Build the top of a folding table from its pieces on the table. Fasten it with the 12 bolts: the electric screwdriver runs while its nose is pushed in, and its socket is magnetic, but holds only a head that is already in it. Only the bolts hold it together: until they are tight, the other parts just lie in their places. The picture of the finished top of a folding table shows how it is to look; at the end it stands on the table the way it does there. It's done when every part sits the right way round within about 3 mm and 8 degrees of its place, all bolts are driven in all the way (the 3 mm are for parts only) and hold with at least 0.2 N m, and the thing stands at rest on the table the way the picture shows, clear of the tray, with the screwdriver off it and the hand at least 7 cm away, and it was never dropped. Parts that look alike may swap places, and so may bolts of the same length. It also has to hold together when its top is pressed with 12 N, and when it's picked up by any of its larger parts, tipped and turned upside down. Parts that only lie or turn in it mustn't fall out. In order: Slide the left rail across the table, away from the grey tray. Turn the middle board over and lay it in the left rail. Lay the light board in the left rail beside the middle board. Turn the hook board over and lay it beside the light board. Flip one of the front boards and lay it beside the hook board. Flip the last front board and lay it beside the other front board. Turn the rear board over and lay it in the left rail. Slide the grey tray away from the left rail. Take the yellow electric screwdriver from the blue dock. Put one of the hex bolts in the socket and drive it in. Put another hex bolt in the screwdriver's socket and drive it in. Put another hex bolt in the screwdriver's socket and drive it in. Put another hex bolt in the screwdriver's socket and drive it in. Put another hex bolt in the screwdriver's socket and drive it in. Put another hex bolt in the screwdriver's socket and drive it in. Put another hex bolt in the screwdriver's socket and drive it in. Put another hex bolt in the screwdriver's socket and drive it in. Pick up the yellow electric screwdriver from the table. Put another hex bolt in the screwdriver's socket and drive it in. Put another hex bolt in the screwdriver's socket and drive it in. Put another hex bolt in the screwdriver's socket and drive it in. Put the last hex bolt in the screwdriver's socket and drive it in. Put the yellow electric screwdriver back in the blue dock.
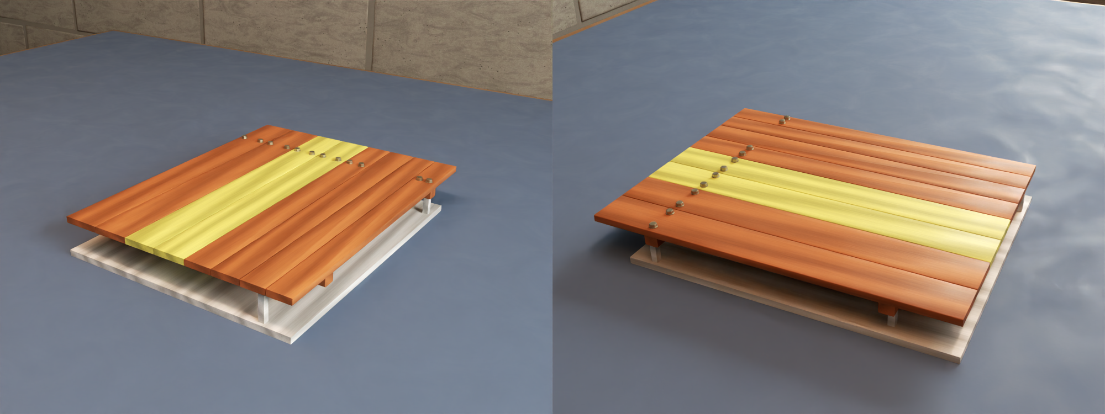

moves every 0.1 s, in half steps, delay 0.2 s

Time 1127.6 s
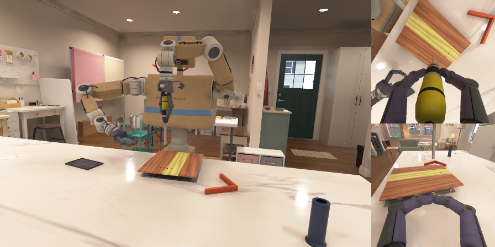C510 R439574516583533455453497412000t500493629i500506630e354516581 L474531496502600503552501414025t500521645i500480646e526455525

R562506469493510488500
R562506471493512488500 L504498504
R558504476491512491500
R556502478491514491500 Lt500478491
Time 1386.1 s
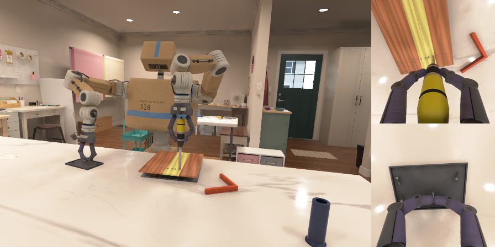C510 R384594514495600492412499548000t500493629i500507629e352498552 L492553474502600500595499468025t500521646i500479646e533473515

L502506502
L500506502
L500506504
L500506504
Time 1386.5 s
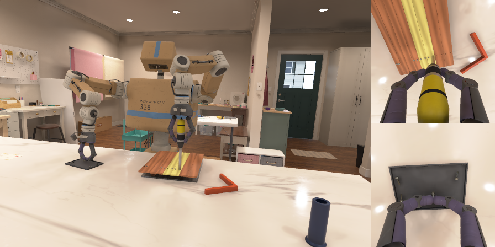C510 R384594514495600492412499548000t500493629i500507629e352498552 L493554474502600500595498468025t500521646i500479646e533473515

hold
L502506504
hold
Rt500501500
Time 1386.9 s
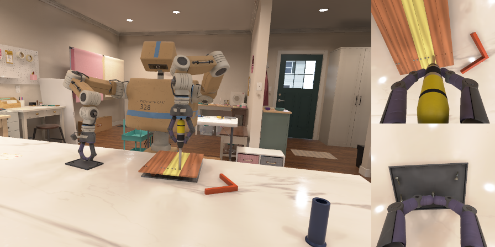C510 R384594514495600492412499548000t500493629i500507629e352498552 L492554474502600500595498468025t500521646i500479646e533474515

hold
hold
Ri500496498
Rt500502499
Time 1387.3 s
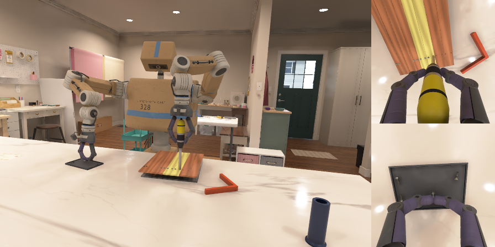C510 R384594514495600492412499548000t500493629i500507629e352498552 L492554474502600500595498468025t500521646i500479646e533474515

hold
hold
hold
hold
hold
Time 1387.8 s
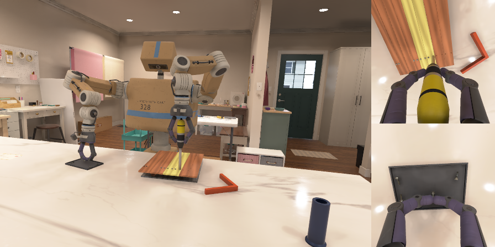C510 R384594514495600492412499548000t500493629i500507629e352498552 L492554474502600500595498468025t500521646i500479646e533474515

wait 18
R500496502498502500500
R500492502498512500500 L500504504
R500488504500528500500 L500502504500500498500
R500482504500548500500 L496502504500500496500
R498476504500568500500 L490502507497500492500
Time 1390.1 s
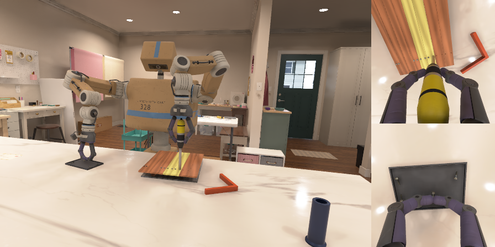C510 R383593514494599492414500551000t500493629i500507629e352498553 L492554474502600500595498468025t500521646i500479646e533474515

R494470506500588500500e518484493 L485502509495500486500e450488506
R494466506502602500500e525466492 L481502511495500482500
R494462506502610500500e525468492 L477504514492500479500e425494512
R492462507500614502500e520472497 L475508514492500477500
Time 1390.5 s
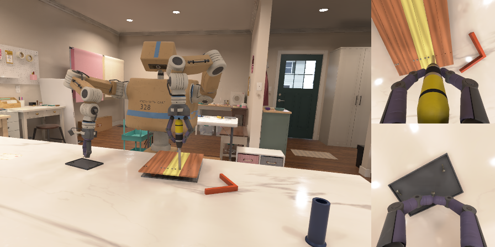C510 R383589513492600495448500585000t500493629i500507629e353496552 L490554475508600498594492468025t500521646i500479646e527472515

R489466511500612502500e512478499 L475506512492500477500e419502516
R485470513500614500500e502482504 L479506512493500481500
R481474517500612500500e495482508 L485502509495500484500e441506516
R479478520502614500500 L490500507497500488500
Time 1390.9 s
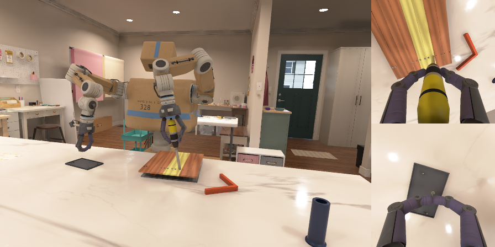C510 R381583513490600502517500599000t500493629i500507629e357489552 L486555476522597493592477468025t500521646i500479646e512470518

R478480522500614500500e479492518 L496492504
R476482524500612500500e474490524 L502484504
R476480526500612500500 L508476501500500502500
R476482526502612500500e464498531 L512474501503500508500
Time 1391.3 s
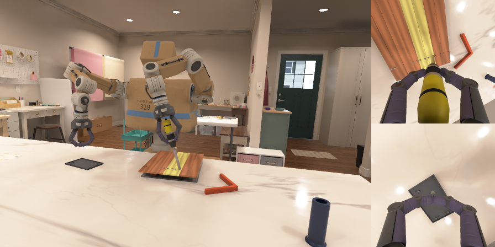C510 R373578516497600509590499544000t500493629i500507629e353486556 L482555477532594490589467469025t500521646i500479646e504471521

R474482526502612500500 L518472497505500514500
R476482524500614500500e459504539 L524472494505500518500
R476482526500612500500e463498541 L528472494508500521500
R476482524500612500500 L530472494508500525500
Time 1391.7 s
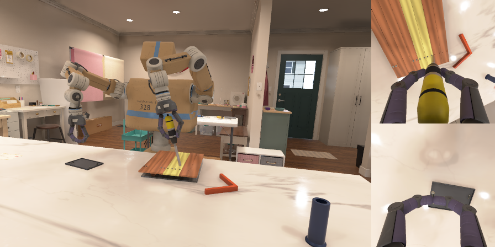C510 R366574522505600508593499463000t500493629i500507629e344485563 L484550477526596492591472468025t500521646i500479646e509468522

R480482524500604500500e467504541 L522474498508502523500
R482486521502594500500 L510476505507506519500
R483488517502578500500 L491478513507512516500
R489490515500558500500 L476480522505516510500
